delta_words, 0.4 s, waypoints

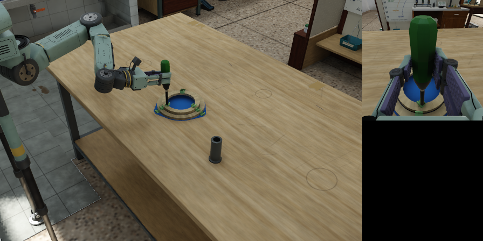R -69 751 1234, 86 20 47, 49 -1 -87, 33. Base. Camera 927, 0 62 78, 100 0 0

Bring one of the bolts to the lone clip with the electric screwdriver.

R down 2 away 1 tipaway 0 close 14
